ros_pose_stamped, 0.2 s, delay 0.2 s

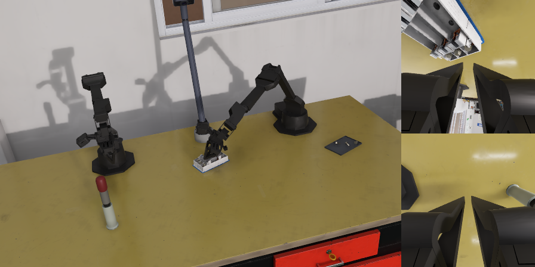R 353 -454 189, 0 0 -100, 100 4 0, 9. L 286 -58 75, -25 -56 -79, 95 -31 -9, 14. Camera 1875 -343 1095, -86 15 -49, 23 97 -10
right_pose: {position: {x: 0.3533, y: -0.4539, z: 0.1891}, orientation: {x: 0.692, y: 0.722, z: 0.002, w: 0.001}}
right_gripper: {position: 0.0092}
left_pose: {position: {x: 0.2859, y: -0.0582, z: 0.0747}, orientation: {x: 0.757, y: 0.568, z: -0.283, w: 0.156}}
left_gripper: {position: 0.0142}

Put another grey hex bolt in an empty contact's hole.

right_pose: {position: {x: 0.3533, y: -0.4538, z: 0.1889}, orientation: {x: 0.692, y: 0.722, z: 0.001, w: 0.001}}
left_pose: {position: {x: 0.3483, y: -0.0086, z: 0.0910}, orientation: {x: 0.637, y: 0.702, z: -0.283, w: 0.143}}
